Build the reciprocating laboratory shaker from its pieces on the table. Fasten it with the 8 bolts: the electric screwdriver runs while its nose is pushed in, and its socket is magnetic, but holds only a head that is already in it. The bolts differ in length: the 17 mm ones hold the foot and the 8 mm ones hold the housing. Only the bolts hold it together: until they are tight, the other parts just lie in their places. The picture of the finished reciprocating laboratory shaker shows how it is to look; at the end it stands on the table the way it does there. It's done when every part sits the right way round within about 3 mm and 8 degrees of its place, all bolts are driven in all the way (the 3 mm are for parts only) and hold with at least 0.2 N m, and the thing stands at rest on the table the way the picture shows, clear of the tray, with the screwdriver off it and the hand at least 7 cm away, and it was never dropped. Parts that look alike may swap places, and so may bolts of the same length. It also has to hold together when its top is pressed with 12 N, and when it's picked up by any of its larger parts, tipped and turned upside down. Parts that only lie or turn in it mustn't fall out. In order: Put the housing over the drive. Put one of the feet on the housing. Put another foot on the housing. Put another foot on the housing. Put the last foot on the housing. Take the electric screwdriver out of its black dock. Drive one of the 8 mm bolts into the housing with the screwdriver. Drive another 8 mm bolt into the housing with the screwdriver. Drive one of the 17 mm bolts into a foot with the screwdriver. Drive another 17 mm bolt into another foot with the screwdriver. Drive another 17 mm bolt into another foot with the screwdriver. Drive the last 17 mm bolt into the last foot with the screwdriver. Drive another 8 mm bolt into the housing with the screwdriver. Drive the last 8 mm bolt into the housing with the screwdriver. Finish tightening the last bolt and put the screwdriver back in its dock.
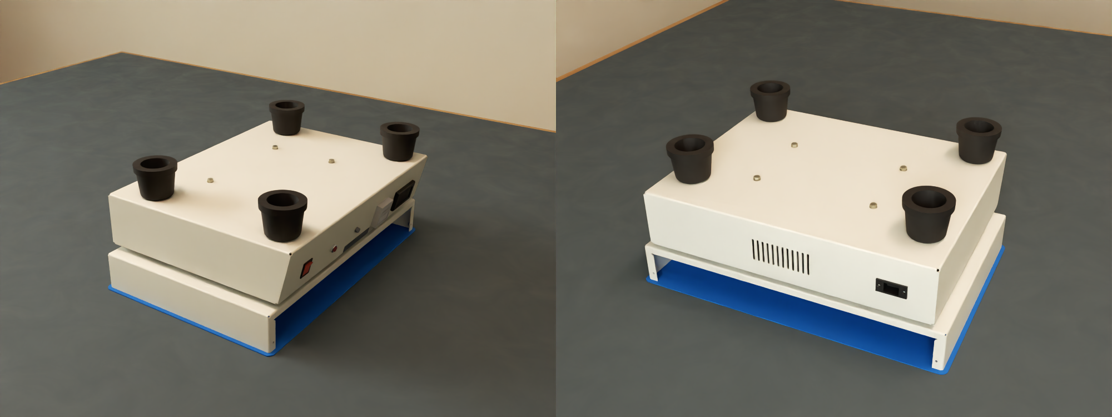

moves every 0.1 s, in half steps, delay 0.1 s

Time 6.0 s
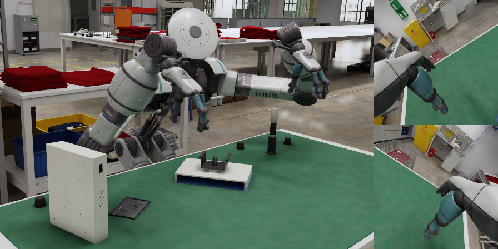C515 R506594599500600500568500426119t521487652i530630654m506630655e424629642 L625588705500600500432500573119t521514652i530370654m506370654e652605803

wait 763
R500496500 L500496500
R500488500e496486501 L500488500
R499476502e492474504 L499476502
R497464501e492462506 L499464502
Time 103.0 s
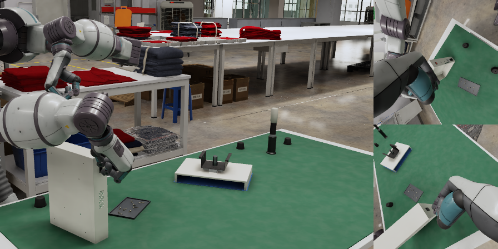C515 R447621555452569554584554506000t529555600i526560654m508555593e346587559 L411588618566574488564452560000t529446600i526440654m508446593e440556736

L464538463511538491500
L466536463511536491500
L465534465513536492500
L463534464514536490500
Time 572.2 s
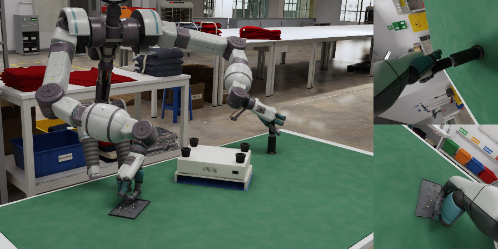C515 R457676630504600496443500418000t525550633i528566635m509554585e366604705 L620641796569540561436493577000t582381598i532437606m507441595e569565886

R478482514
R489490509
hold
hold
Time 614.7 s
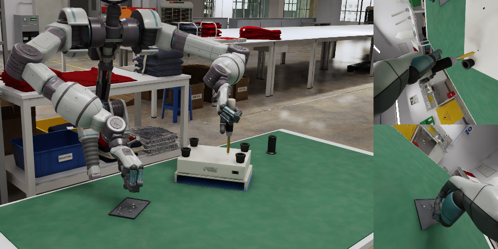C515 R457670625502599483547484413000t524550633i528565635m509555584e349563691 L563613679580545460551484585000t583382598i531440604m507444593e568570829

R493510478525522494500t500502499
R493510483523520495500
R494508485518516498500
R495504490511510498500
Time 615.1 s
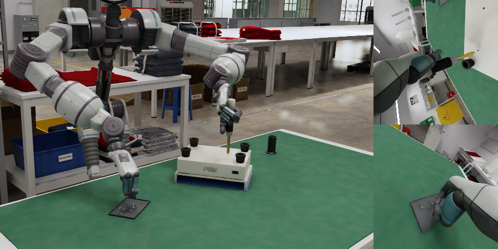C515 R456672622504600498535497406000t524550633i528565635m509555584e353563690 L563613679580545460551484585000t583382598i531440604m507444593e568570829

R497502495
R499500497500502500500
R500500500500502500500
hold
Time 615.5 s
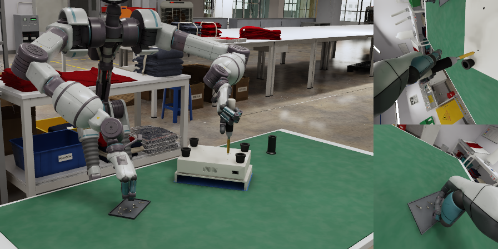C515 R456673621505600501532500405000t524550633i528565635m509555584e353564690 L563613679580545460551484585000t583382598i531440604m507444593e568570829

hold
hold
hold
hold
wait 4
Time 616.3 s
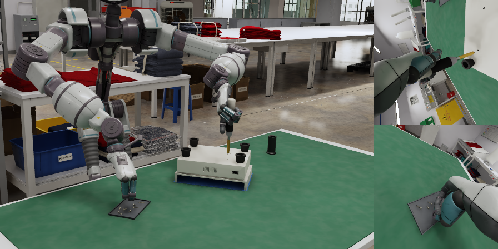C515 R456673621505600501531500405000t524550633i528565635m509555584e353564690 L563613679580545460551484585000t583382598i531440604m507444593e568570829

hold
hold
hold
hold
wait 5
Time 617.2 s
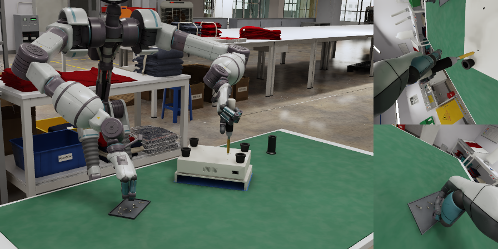C515 R456673621505600501531500405000t524550633i528565635m509555584e353564690 L563613679580545460551484585000t583382598i531440604m507444593e568570829

hold
hold
hold
hold
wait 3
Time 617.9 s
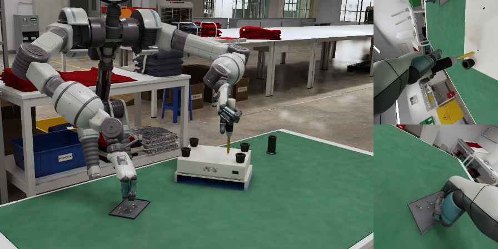C515 R456673621505600501531500405000t524550633i528565635m509555584e353564690 L563613679580545460551484585000t583382598i531440604m507444593e568570829

hold
hold
hold
hold
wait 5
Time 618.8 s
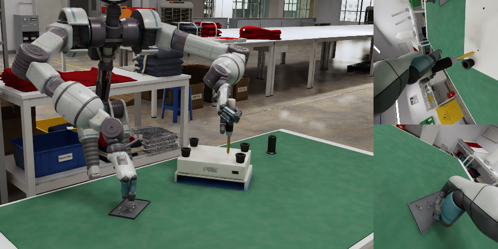C515 R456673621505600501531500405000t524550633i528565635m509555584e353564690 L563613679580545460551484585000t583382598i531440604m507444593e568570829

hold
hold
hold
hold
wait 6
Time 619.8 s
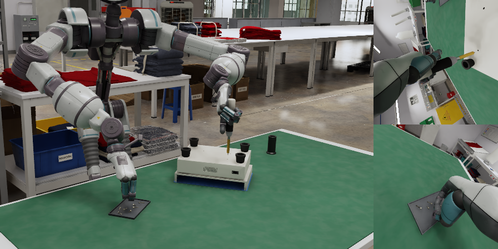C515 R456673621505600501531500405000t524550633i528565635m509555584e353564690 L563613679580545460551484585000t583382598i531440604m507444593e568570829

hold
hold
hold
hold
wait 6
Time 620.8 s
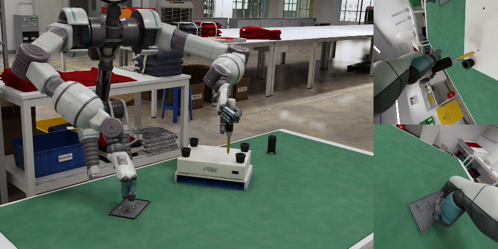C515 R456673621505600501531500405000t524550633i528565635m509555584e353564690 L563613679580545460551484585000t583382598i531440604m507444593e568570829

hold
hold
hold
hold
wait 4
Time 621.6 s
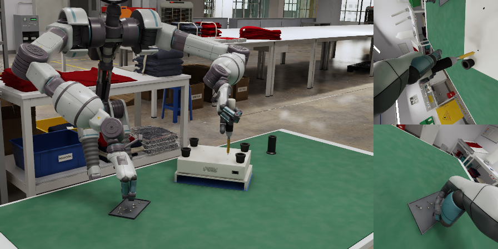C515 R456673621505600501531500405000t524550633i528565635m509555584e353564690 L563613679580545460551484585000t583382598i531440604m507444593e568570829

hold
hold
hold
hold
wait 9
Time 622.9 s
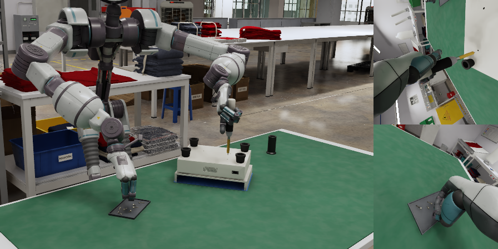C515 R456673621505600501531500405000t524550633i528565635m509555584e353564690 L563613679580545460551484585000t583382598i531440604m507444593e568570829

hold
hold
hold
hold
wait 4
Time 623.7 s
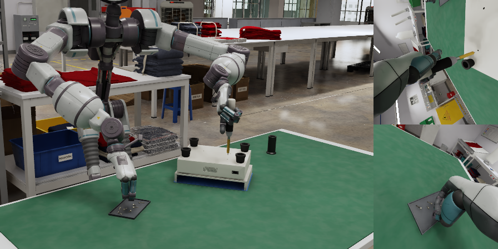C515 R456673621505600501531500405000t524550633i528565635m509555584e353564690 L563613679580545460551484585000t583382598i531440604m507444593e568570829

hold
hold
hold
hold
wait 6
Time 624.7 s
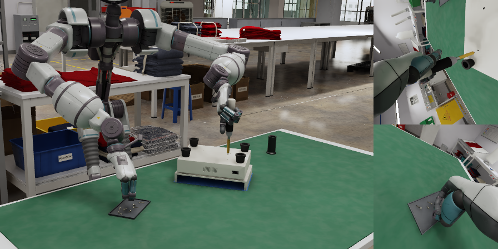C515 R456673621505600501531500405000t524550633i528565635m509555584e353564690 L563613679580545460551484585000t583382598i531440604m507444593e568570829

hold
hold
hold
hold
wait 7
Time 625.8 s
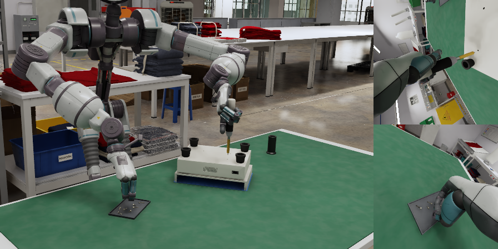C515 R456673621505600501531500405000t524550633i528565635m509555584e353564690 L563613679580545460551484585000t583382598i531440604m507444593e568570829

hold
hold
hold
hold
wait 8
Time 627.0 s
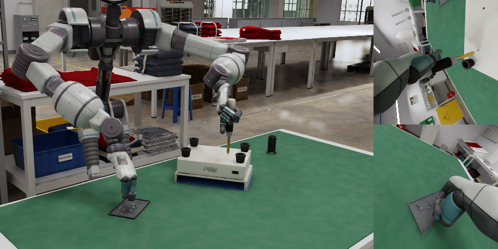C515 R456673621505600501531500405000t524550633i528565635m509555584e353564690 L563613679580545460551484585000t583382598i531440604m507444593e568570829

hold
hold
hold
hold
hold
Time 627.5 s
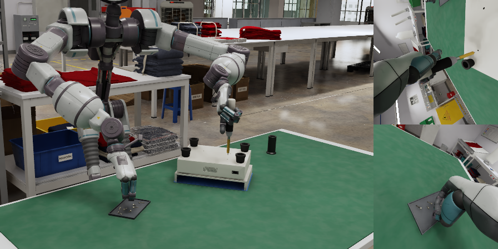C515 R456673621505600501531500405000t524550633i528565635m509555584e353564690 L563613679580545460551484585000t583382598i531440604m507444593e568570829

hold
hold
hold
hold
hold
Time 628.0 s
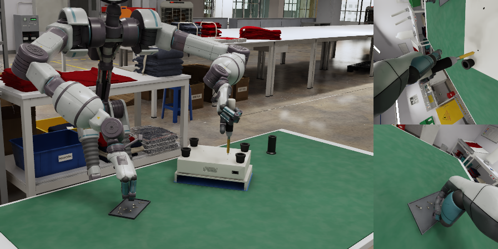C515 R456673621505600501531500405000t524550633i528565635m509555584e353564690 L563613679580545460551484585000t583382598i531440604m507444593e568570829

hold
hold
hold
hold
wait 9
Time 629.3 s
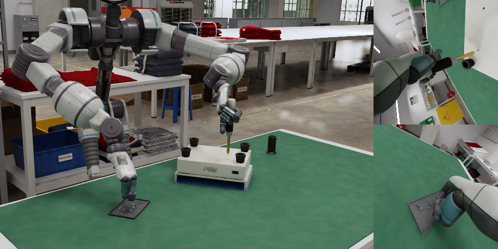C515 R456673621505600501531500405000t524550633i528565635m509555584e353564690 L563613679580545460551484585000t583382598i531440604m507444593e568570829

hold
hold
hold
hold
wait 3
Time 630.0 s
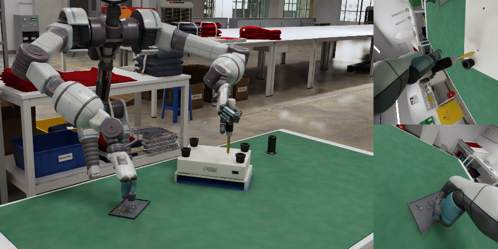C515 R456673621505600501531500405000t524550633i528565635m509555584e353564690 L563613679580545460551484585000t583382598i531440604m507444593e568570829

hold
hold
hold
hold
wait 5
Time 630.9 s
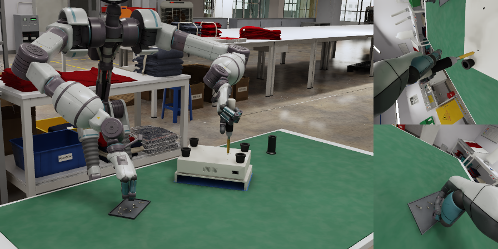C515 R456673621505600501531500405000t524550633i528565635m509555584e353564690 L563613679580545460551484585000t583382598i531440604m507444593e568570829

hold
hold
hold
hold
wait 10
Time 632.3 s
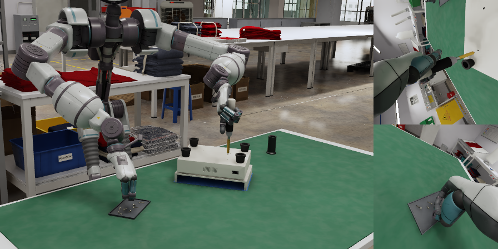C515 R456673621505600501531500405000t524550633i528565635m509555584e353564690 L563613679580545460551484585000t583382598i531440604m507444593e568570829

hold
hold
hold
hold
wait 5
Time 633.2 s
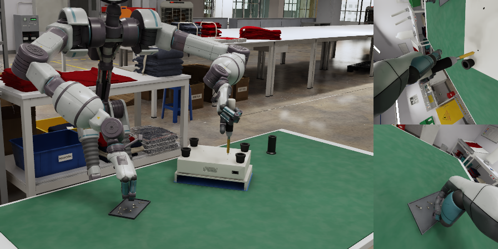C515 R456673621505600501531500405000t524550633i528565635m509555584e353564690 L563613679580545460551484585000t583382598i531440604m507444593e568570829

hold
hold
hold
hold
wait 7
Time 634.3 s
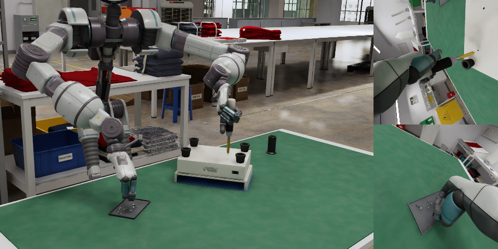C515 R456673621505600501531500405000t524550633i528565635m509555584e353564690 L563613679580545460551484585000t583382598i531440604m507444593e568570829

hold
hold
hold
hold
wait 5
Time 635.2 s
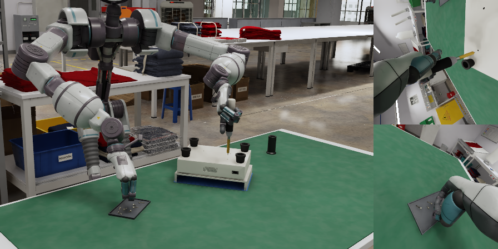C515 R456673621505600501531500405000t524550633i528565635m509555584e353564690 L563613679580545460551484585000t583382598i531440604m507444593e568570829

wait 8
L500500500
R504504501t500499499i500502500m500500502 L498502499
R509508503500498500500t500496500i499505501m500498505 L497506497
R516514508t500494501i499507501m500499505e520504498 L497512497
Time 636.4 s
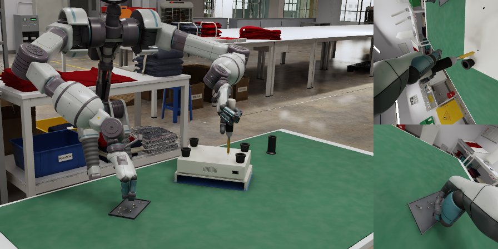C515 R456673621505600502531500405000t524550633i528566635m509555585e354564690 L562613679580545460551484585000t583382598i531440604m507444593e567571829

R519516506t500495501m500499505 L497516495
R519516506 L497514497
R513514504m500500503 L498510499
R507514504m500501502 L498506499
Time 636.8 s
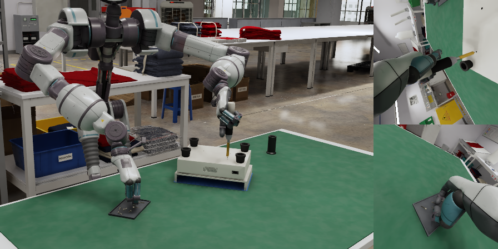C515 R461677622505600502532500405000t524545633i527572636m509553592e358566690 L562616678580545461551484585000t583382598i531440604m507444593e567572828

R501514503
R497514501 L496502499
R498512499
R500510500 L497504501
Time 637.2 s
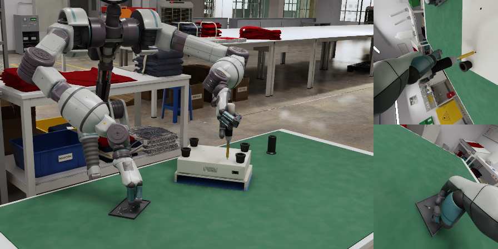C515 R461679623505600501532500405000t524544633i527572635m509554593e359568691 L562617678580545460551484585000t583382598i531440604m507444593e567573828

Lm500500495
L498504499
R498506499i499502501
Lm500499494
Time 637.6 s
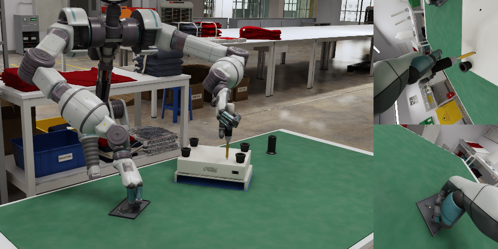C515 R461680623505600501532499405000t524544633i527571634m509554593e359568691 L562617678580546460551484585000t583382598i531440604m507445593e567573828

Li500502495
Ri499503502
hold
hold
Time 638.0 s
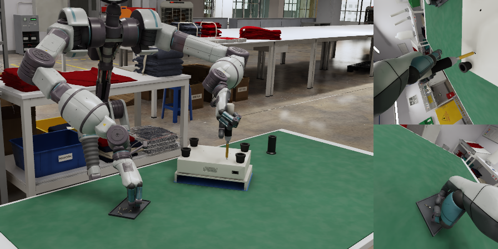C515 R461680623505600501532499405000t524544633i527571634m509554593e359568691 L562617678580546460551484585000t583382598i531441604m507445593e567573828

Ri499503503
Ri499504503
hold
hold
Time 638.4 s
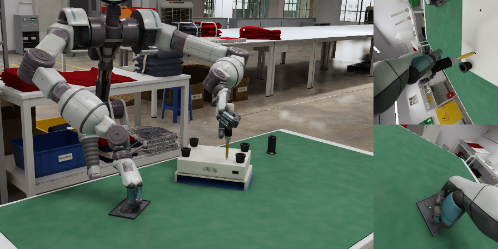C515 R461679623505600501532499405000t524544633i527572635m509554593e359568691 L562617678580546460551484585000t583382598i531441604m507445593e567573828

hold
hold
hold
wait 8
Ri499504502
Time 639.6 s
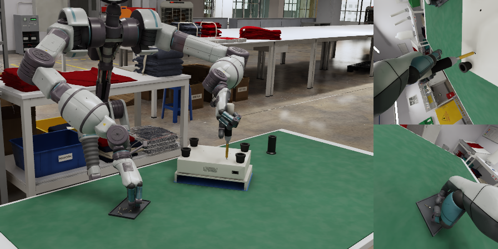C515 R461679623505600501532499405000t524544633i527572635m509554593e359568691 L562617678580546460551484585000t583382598i531441604m507445593e567573828

hold
hold
hold
hold
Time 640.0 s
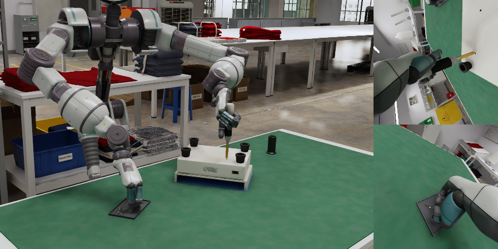C515 R461679623505600501532499405000t524544633i527573636m509554593e359568691 L562617678580546461551484585000t583382598i531441604m507445593e567573828

Ri499502502
L501502498
L501500498
L501496498
L503492499
L503488499
hold
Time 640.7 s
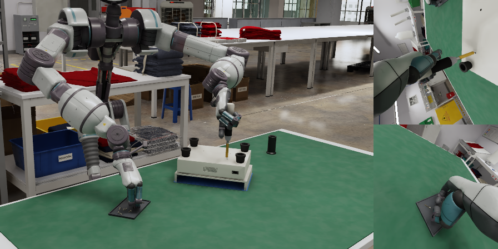C515 R461679623505600501532499405000t524544633i527573636m509554593e358568691 L562616678580545460551484585000t583382598i531441604m507445593e567572828

L500496500
L500502500
L500504500
Ri499502501 L500506500
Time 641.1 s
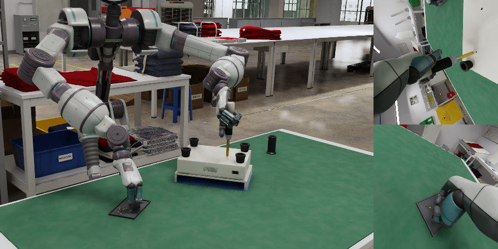C515 R461679623505600501532499405000t524544633i527573636m509554593e358568691 L562616678580545460551484585000t583382598i531441604m507445593e567573828

hold
Ri500502501 L500504500
L500504500
L500506500
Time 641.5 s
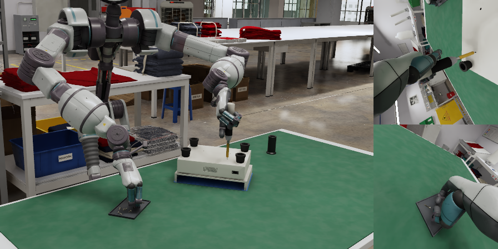C515 R461679623505600501532499405000t524544633i527572635m509554593e358568691 L562617679580545460551484585000t583382598i531441604m507445593e567573828

hold
hold
L499500497
hold
